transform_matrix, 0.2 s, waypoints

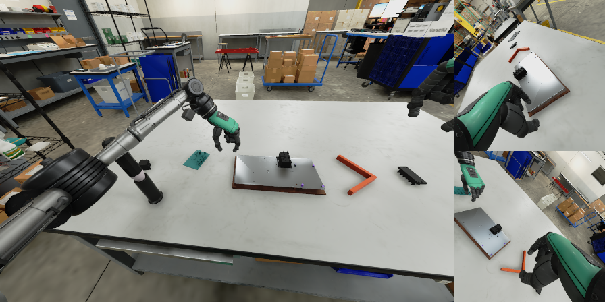R 497 -333 289, 0 0 -100, 97 26 0, 24, tips 15 20 124, 15 74 125, 7 44 74, -10 40 66, -21 40 59. L 624 61 89, -1 1 -100, 1 100 1, 22, tips 15 -21 124, 15 -73 126, 6 -43 74, -10 -40 66, -22 -40 60. Base. Head 6 25. Camera 207 10 428, 76 10 -64, 10 -99 -3
right matrix: -0.258 0.966 0.001 0.497 0.966 0.258 0.001 -0.333 0.000 0.001 -1.000 0.289; gripper: 0.024; thumb: 0.015 0.020 0.124; index: 0.015 0.074 0.125; middle: 0.007 0.044 0.074; ring: -0.010 0.040 0.066; little: -0.021 0.040 0.059
left matrix: -1.000 0.012 -0.008 0.624 0.012 1.000 0.008 0.061 0.008 0.008 -1.000 0.089; gripper: 0.022; thumb: 0.015 -0.021 0.124; index: 0.015 -0.073 0.126; middle: 0.006 -0.043 0.074; ring: -0.010 -0.040 0.066; little: -0.022 -0.040 0.060
base: 0.000 0.000 0.000
head: 0.109 0.433

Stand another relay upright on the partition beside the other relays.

right gripper: 0.023; middle: 0.007 0.043 0.073; little: -0.022 0.040 0.059
left matrix: -1.000 0.012 -0.009 0.624 0.012 1.000 0.008 0.061 0.009 0.008 -1.000 0.089; middle: 0.006 -0.044 0.074; ring: -0.010 -0.040 0.065; little: -0.022 -0.040 0.059
base: 0.000 0.004 0.000
